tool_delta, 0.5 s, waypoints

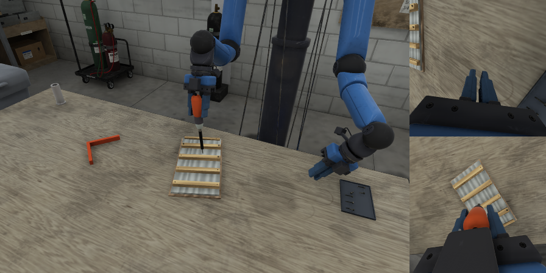R -20 446 767, -7 93 -35, -89 10 44, 39. L 365 598 635, -47 85 24, 86 50 -11, 12. Base. Camera 665, 0 58 82, 100 -1 0

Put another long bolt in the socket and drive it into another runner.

R516561510487500496462 L484538485475502580500 B500500500
